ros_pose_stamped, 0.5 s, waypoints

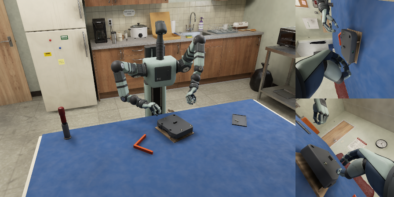R 522 -170 864, 53 45 -72, 55 46 69, 18, tips 13 24 105, 20 55 105, 5 54 106, -8 34 56. L 515 94 889, 61 16 -78, -26 97 0, 0, tips 15 -33 90, 16 -45 91, 6 -37 58, -9 -34 51. Base. Camera 1746 -552 1615, -87 22 -44, 26 96 -3
right_pose: {position: {x: 0.5217, y: -0.1699, z: 0.8640}, orientation: {x: 0.392, y: 0.840, z: 0.340, w: 0.158}}
right_gripper: {position: 0.0183}
right_thumb: {thumb_x: 0.0127, thumb_y: 0.0237, thumb_z: 0.1046}
right_index: {index_x: 0.0202, index_y: 0.0548, index_z: 0.1052}
right_middle: {middle_x: 0.0054, middle_y: 0.0544, middle_z: 0.1057}
right_ring: {ring_x: -0.0084, ring_y: 0.0337, ring_z: 0.0556}
left_pose: {position: {x: 0.5155, y: 0.0944, z: 0.8887}, orientation: {x: -0.125, y: 0.934, z: 0.043, w: 0.331}}
left_gripper: {position: 0.0000}
left_thumb: {thumb_x: 0.0150, thumb_y: -0.0333, thumb_z: 0.0900}
left_index: {index_x: 0.0157, index_y: -0.0454, index_z: 0.0910}
left_middle: {middle_x: 0.0058, middle_y: -0.0372, middle_z: 0.0579}
left_ring: {ring_x: -0.0088, ring_y: -0.0342, ring_z: 0.0514}
base: {forward: 0.0000, left: 0.0000, turn_left: 0.000}

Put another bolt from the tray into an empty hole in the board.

right_pose: {position: {x: 0.5218, y: -0.1699, z: 0.8640}, orientation: {x: 0.392, y: 0.840, z: 0.340, w: 0.158}}
right_gripper: {position: 0.0182}
right_thumb: {thumb_x: 0.0128, thumb_y: 0.0235, thumb_z: 0.1046}
right_index: {index_x: 0.0205, index_y: 0.0549, index_z: 0.1054}
right_middle: {middle_x: 0.0054, middle_y: 0.0551, middle_z: 0.1055}
right_ring: {ring_x: -0.0087, ring_y: 0.0337, ring_z: 0.0559}
left_pose: {position: {x: 0.5170, y: -0.0180, z: 0.8847}, orientation: {x: 0.127, y: 0.899, z: -0.062, w: 0.415}}
left_thumb: {thumb_x: 0.0150, thumb_y: -0.0342, thumb_z: 0.0898}
left_index: {index_x: 0.0157, index_y: -0.0442, index_z: 0.0901}
left_middle: {middle_x: 0.0058, middle_y: -0.0373, middle_z: 0.0573}
left_ring: {ring_x: -0.0088, ring_y: -0.0342, ring_z: 0.0515}
